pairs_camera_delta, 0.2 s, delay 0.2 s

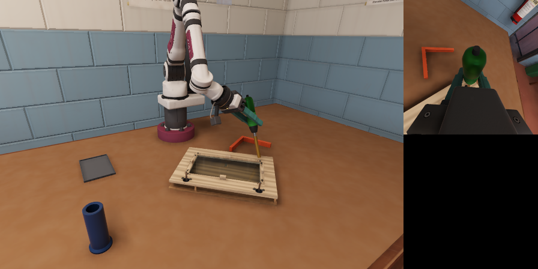R 178 -40 753, 74 46 49, 56 -2 -83, 31. Camera 426, 2 -91 -40

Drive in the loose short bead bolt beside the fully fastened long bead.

position x=+2 y=+1 z=-22 rotation rx=+9.3 ry=+17.6 rz=+7.7 grip=-31
